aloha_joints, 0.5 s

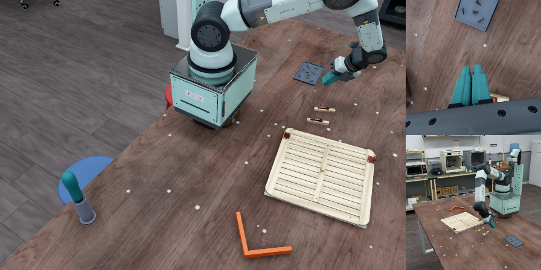R joints -22 60 20 89 6 55 88, 324 298 96, -52 9 -85, 73 57 -38, 6. Camera 485 -837 903, -37 57 -73, 84 54 0
[-0.380, 1.053, 0.345, 1.562, 0.110, 0.954, 1.532, 0.07]

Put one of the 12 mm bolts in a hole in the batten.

[-0.481, 0.922, 0.046, 1.699, 0.020, 0.853, 1.834, 0.06]
